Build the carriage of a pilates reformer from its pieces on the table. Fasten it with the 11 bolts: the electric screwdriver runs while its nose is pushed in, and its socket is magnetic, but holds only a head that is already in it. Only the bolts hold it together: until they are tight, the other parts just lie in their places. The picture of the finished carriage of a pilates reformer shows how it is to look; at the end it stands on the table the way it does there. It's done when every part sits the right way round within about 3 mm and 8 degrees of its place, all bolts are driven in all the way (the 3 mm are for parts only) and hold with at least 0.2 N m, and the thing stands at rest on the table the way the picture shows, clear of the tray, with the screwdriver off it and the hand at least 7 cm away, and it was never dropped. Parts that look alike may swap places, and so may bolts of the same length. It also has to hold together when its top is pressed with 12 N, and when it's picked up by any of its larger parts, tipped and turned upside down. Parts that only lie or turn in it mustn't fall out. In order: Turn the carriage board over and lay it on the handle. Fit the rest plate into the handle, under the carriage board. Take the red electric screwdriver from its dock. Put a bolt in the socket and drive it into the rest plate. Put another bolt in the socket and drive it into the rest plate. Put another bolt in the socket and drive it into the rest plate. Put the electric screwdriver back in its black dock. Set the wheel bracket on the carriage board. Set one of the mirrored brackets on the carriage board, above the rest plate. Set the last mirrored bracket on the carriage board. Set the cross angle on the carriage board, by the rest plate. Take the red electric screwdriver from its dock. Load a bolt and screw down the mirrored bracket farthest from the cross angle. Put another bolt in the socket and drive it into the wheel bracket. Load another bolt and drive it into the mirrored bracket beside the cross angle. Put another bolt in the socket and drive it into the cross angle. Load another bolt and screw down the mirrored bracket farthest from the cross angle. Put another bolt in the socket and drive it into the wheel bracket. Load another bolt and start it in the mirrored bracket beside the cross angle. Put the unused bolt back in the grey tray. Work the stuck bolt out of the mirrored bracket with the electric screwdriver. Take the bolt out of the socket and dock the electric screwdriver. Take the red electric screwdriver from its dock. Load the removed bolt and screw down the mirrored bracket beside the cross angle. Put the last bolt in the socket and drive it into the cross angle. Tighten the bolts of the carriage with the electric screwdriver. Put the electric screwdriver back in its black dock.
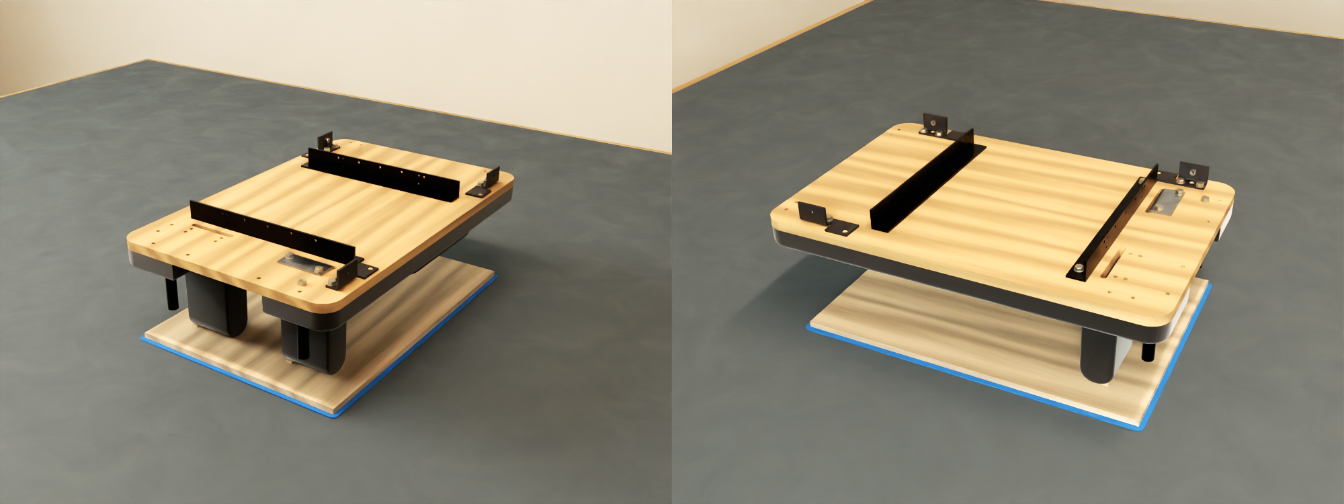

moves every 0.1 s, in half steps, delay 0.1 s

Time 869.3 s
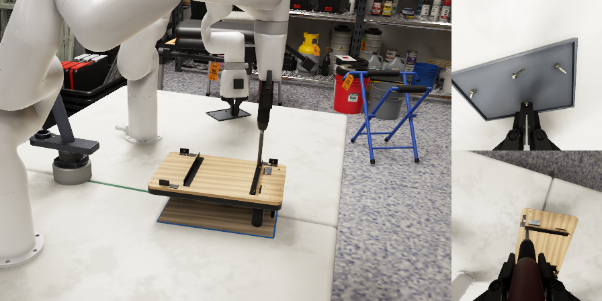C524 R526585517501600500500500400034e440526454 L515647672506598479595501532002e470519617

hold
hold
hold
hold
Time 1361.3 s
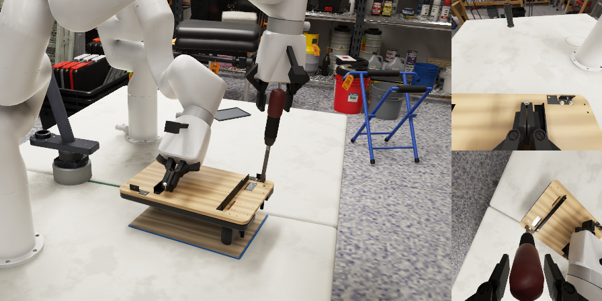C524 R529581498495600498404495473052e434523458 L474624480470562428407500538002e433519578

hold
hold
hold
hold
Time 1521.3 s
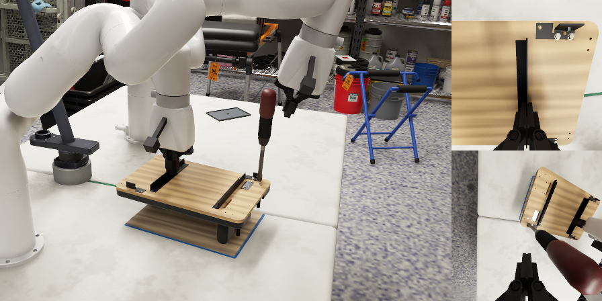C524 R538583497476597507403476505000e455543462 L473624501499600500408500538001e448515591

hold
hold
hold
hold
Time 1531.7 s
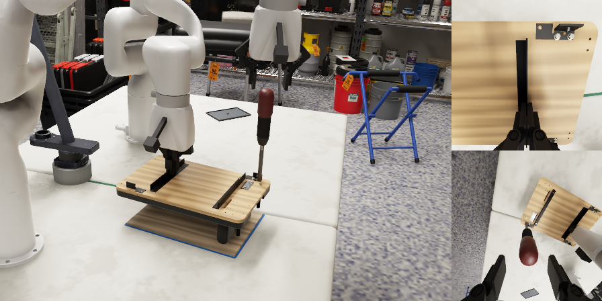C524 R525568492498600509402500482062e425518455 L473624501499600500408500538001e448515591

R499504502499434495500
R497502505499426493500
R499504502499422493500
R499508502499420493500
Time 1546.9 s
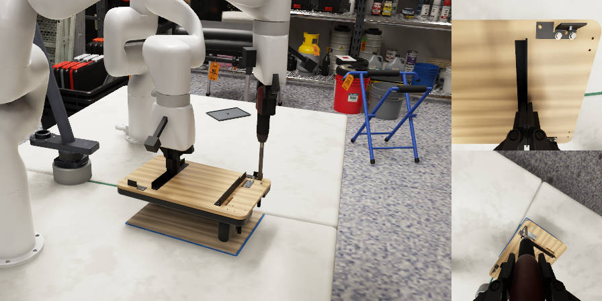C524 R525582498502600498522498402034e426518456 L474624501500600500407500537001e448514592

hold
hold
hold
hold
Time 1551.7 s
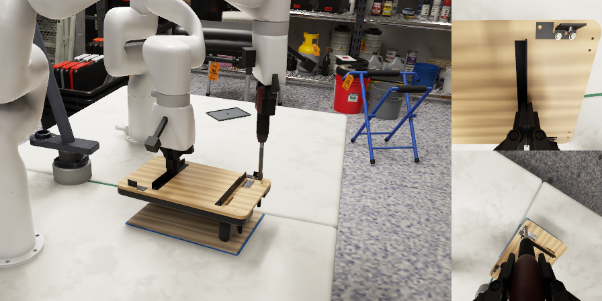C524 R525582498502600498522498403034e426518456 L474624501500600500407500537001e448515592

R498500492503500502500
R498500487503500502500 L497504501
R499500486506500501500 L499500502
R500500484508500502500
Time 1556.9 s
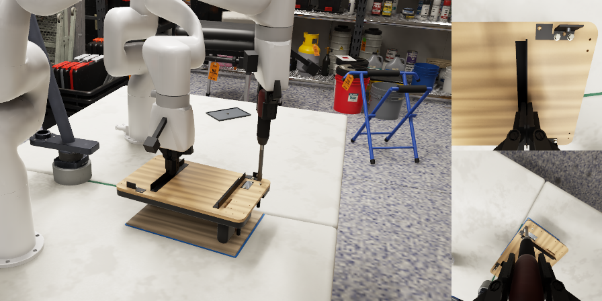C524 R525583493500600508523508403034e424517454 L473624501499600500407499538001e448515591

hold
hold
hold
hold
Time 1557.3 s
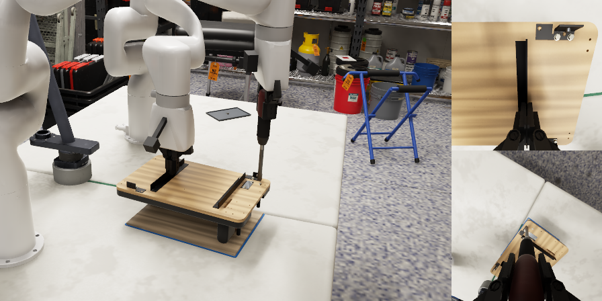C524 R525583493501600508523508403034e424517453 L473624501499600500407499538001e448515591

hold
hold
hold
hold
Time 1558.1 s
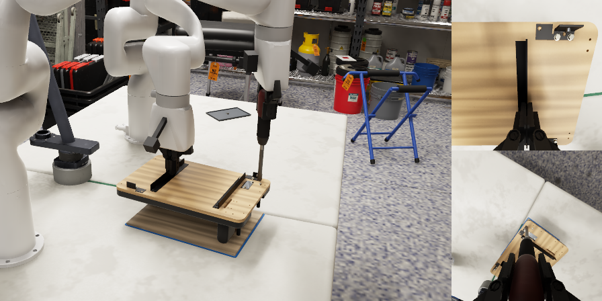C524 R525583493500600508523508403034e424517453 L473624501499600500407499538001e448515591

hold
R500502500497500501514
R500502500497500501510
R499502497
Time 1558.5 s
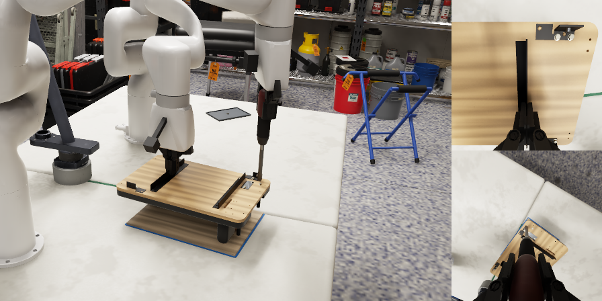C524 R525583493500600507523507403035e424517454 L473624501499600500407499538001e448515591

hold
hold
hold
R499500502500502500500
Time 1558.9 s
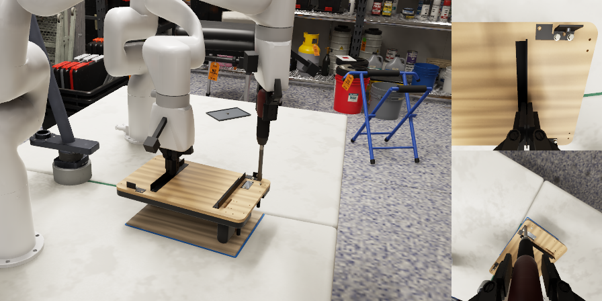C524 R525583493500600507522506403044e424517454 L473624501499600500407499538001e448515591

R499502502500508500500
R497506501502516501500
R497508501503524499500
R496510500503526499500
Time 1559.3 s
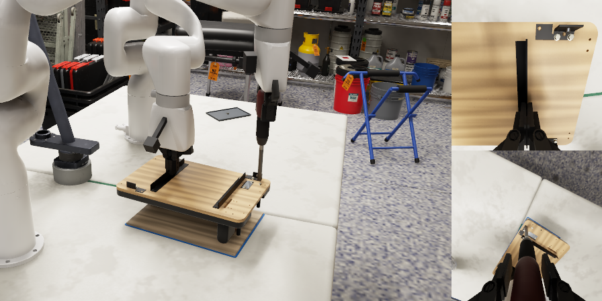C524 R524584493500600508512507401044e423517454 L473624501499600500407499538001e448515591

R496506502501522498500
R497506501500514500500
R499502502500506500500
hold
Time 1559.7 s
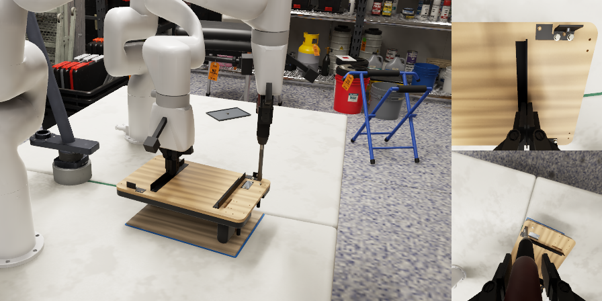C524 R524585493502600508500508400044e422516454 L473624501499600500407499538001e448515591

R500500500
R500500500500500500460
R500500500500500500460
R500500500500500500460
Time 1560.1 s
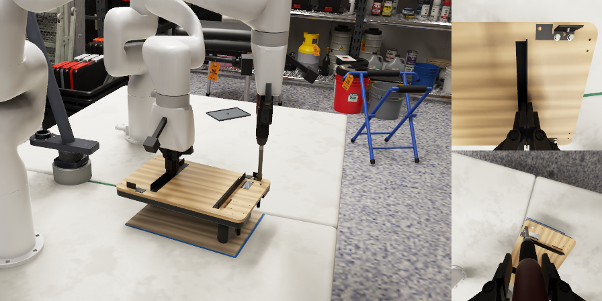C524 R524585493502600508500508400037e422516454 L473624501499600500407499538001e448515591

R500500500500500500460
R500500500500500500466
hold
hold
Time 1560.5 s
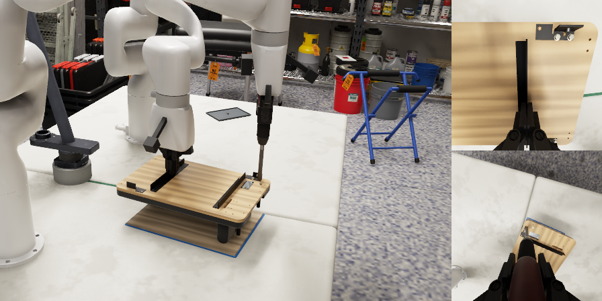C524 R524585493502600508501508400034e422516454 L473624501499600500407499538001e448515591

hold
hold
hold
hold
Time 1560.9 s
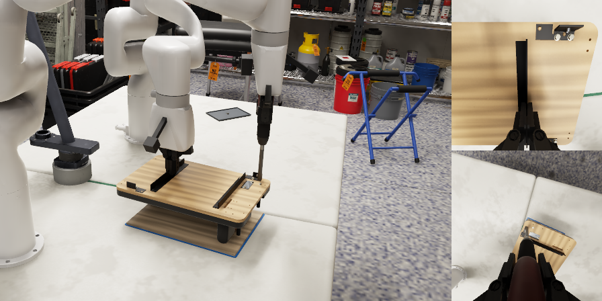C524 R524585493502600508501508400034e422516454 L473624501499600500407499538001e448515591

hold
hold
hold
hold
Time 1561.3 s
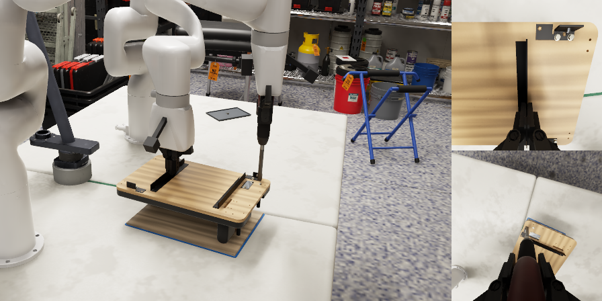C524 R524585493502600509500509400034e422516454 L473624501499600500407499538001e448515591

hold
hold
hold
hold
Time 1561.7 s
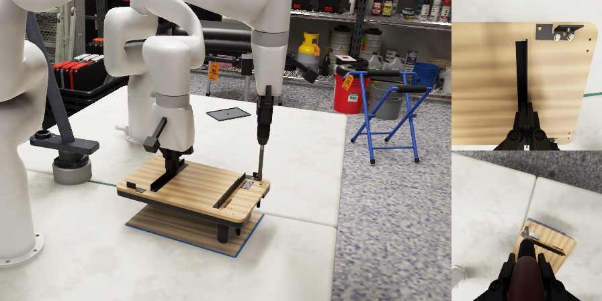C524 R524585493502600509500509400034e422516454 L473624501499600500407499538001e448515591

hold
hold
hold
hold
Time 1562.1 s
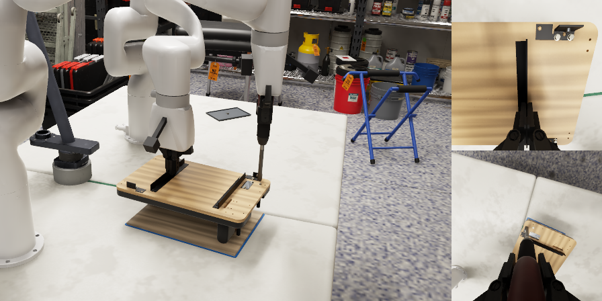C524 R524585493502600509501509400034e422516454 L473624501499600500407499538001e448515591

hold
hold
hold
hold
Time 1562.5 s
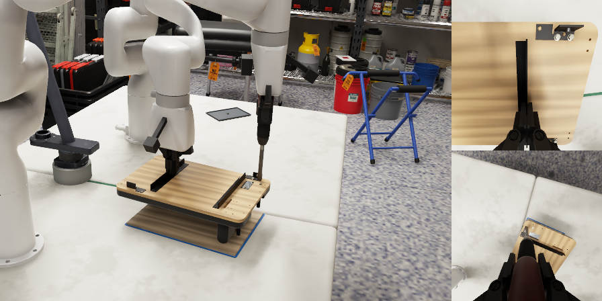C524 R524585493502600508500508400034e422516454 L473624501499600500407499538001e448515591

hold
hold
hold
hold
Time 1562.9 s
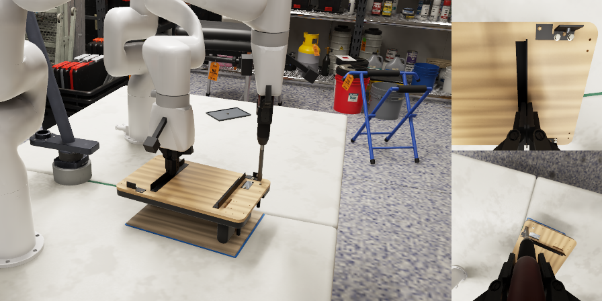C524 R524585493502600509500509400034e422516454 L473624501499600500407499538001e448515591

hold
hold
hold
hold
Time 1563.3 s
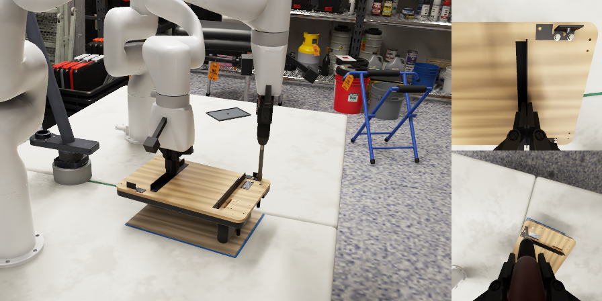C524 R524585493502600508500508400033e422516454 L473624501499600500407499538001e448515591

R500498500
hold
hold
hold
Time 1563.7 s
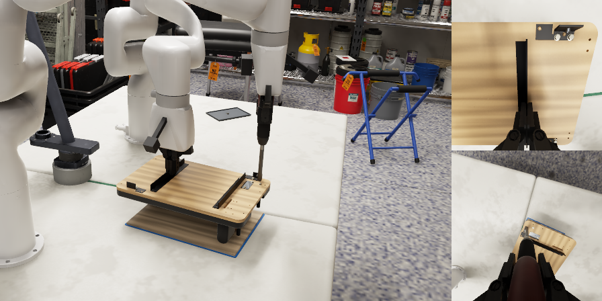C524 R524585493502600508500508400033e422516454 L473624501499600500407499538001e448515591

hold
hold
hold
hold
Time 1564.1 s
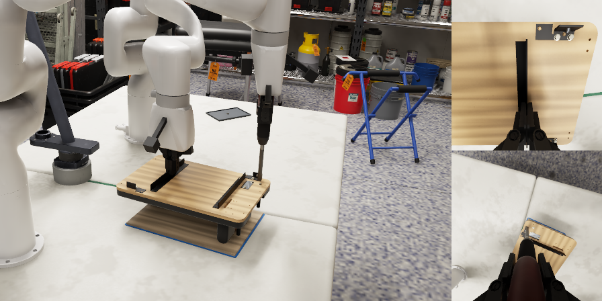C524 R524585493502600509500509400033e422516454 L473624501499600500407499538001e448515591

hold
hold
hold
hold
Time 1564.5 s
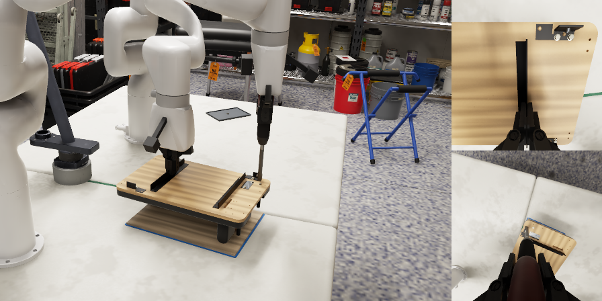C524 R524585493502600508500508400033e422516454 L473624501499600500407499538001e448515591

hold
hold
hold
hold
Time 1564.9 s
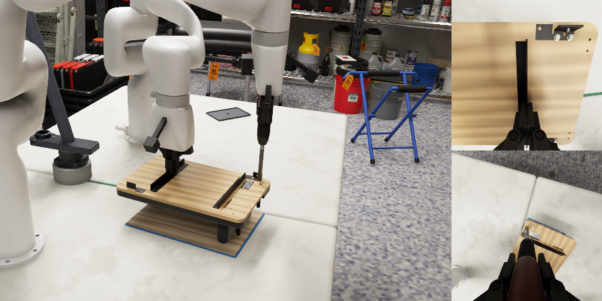C524 R524585493502600509500509400033e422516454 L473624501499600500407499538001e448515591

hold
hold
hold
hold
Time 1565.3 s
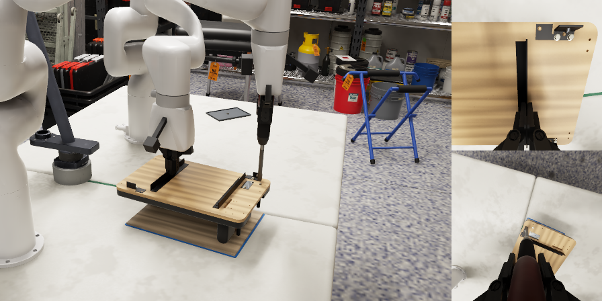C524 R524585493502600508500508400033e422516454 L473624501499600500407499538001e448515591

hold
hold
hold
hold
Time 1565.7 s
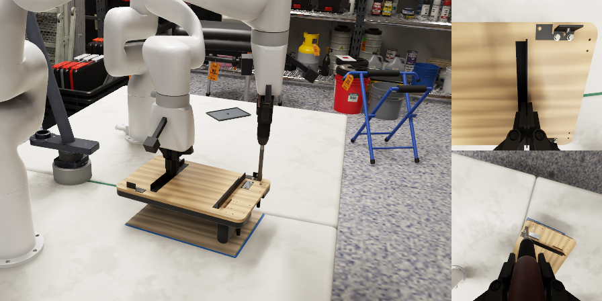C524 R524585493502600508500508400033e422516454 L473624501499600500407499538001e448515591

hold
hold
hold
hold
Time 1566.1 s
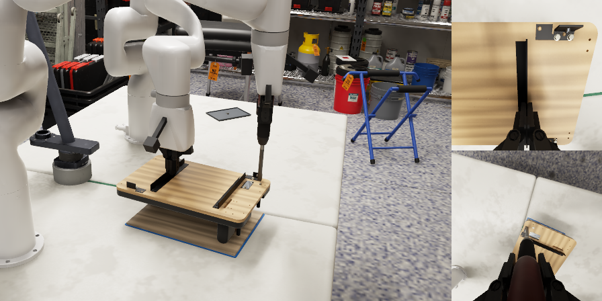C524 R524585493502600508500508400033e422516454 L473624501499600500407499538001e448515591

R500500500
R502502504495500501500
R502504508492500502500
R502506508492500502500
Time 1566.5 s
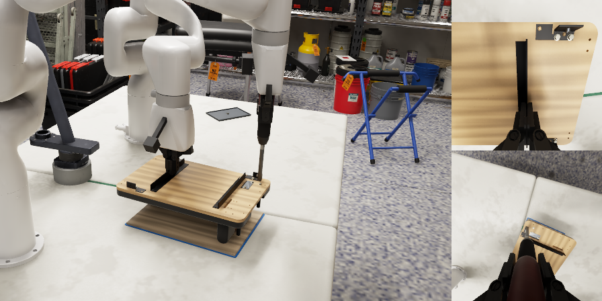C524 R524585495501600506501506400033e423517454 L473624501499600500407499538001e448515591

R501510505495500501500
R501514507492500502500
R500516509
R501518507495500501500
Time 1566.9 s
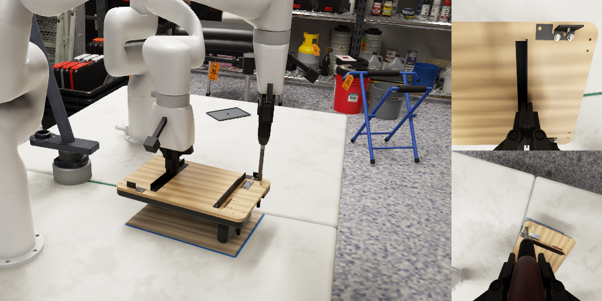C524 R524586495501600503501503400033e425517455 L473624501499600500407499538001e448515591

R500516504
R501516503
R503516499
hold
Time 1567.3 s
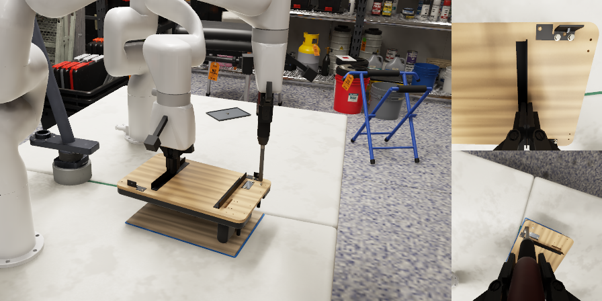C524 R524586497501600500502500400034e426518456 L473624501499600500408499538001e448515591

R503516495
hold
R501516494
hold
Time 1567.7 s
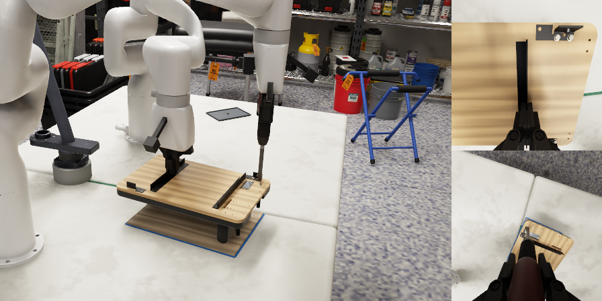C524 R524586497500600500502500400034e427518455 L473624501499600500408499538001e448515591

R501518494
hold
hold
R499518493
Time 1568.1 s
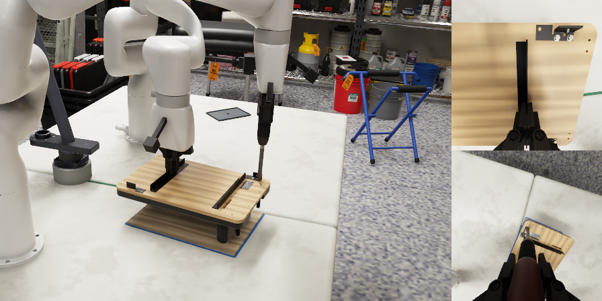C524 R525586497500600500501500400034e427518455 L473624501499600500408499539001e448515591

hold
hold
hold
hold
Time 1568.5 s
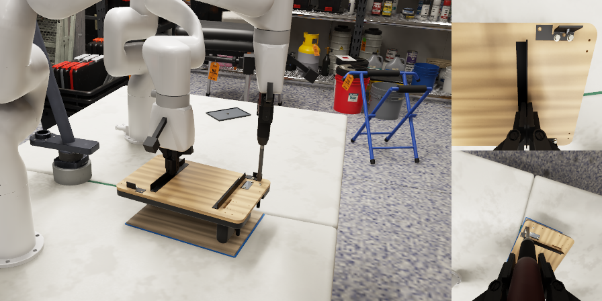C524 R524586497500600500501500400034e427518455 L473624501499600500408499539001e448515591

hold
hold
R499516493
R499512493
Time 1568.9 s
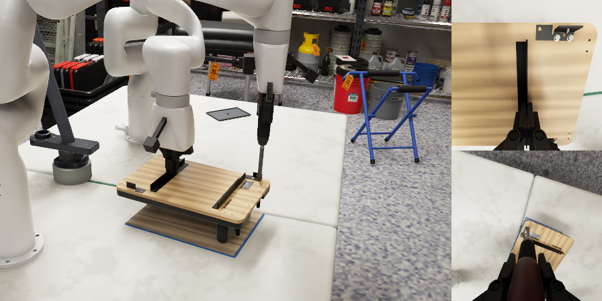C524 R524586497500600500501500400034e427518455 L473624501499600500408499539001e448515591

R499506493
R500502491
R499500490505502499500
R500500488
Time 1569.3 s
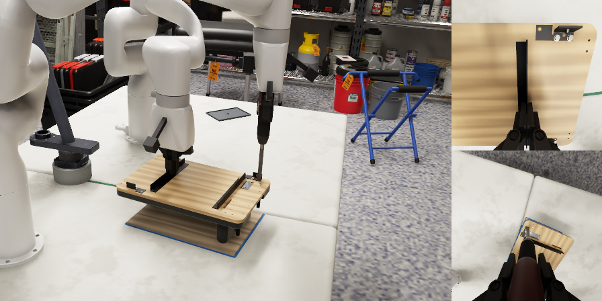C524 R524585497500600501501501400034e426518455 L473624501499600500408499538001e448515591

R501500489
hold
R502502492
hold
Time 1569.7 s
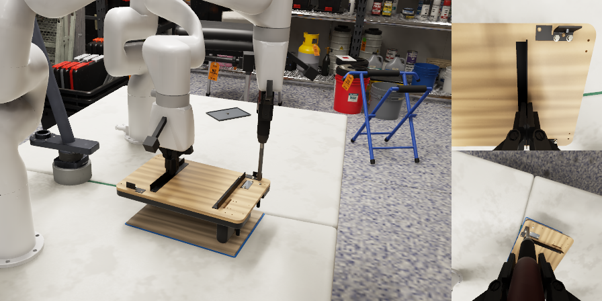C524 R524585496500600501500501400034e426518455 L473624501499600500408499538002e448515591

hold
hold
hold
hold
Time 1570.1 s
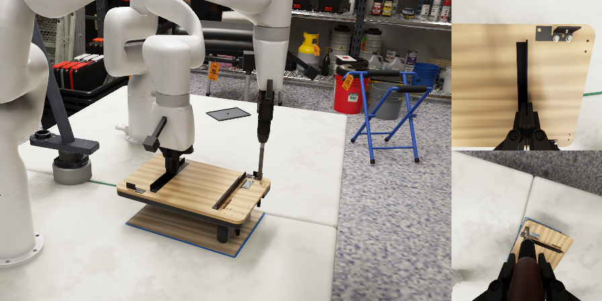C524 R524584496500600501500501400034e426518455 L473624501499600499408500539001e448515592

hold
hold
hold
hold
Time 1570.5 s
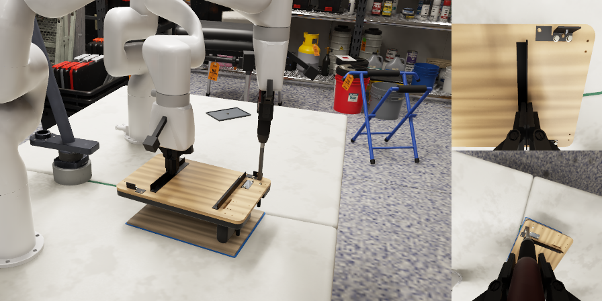C524 R524584496500600501500501400034e426518455 L473624501499600499408500539001e448515592

hold
hold
hold
hold
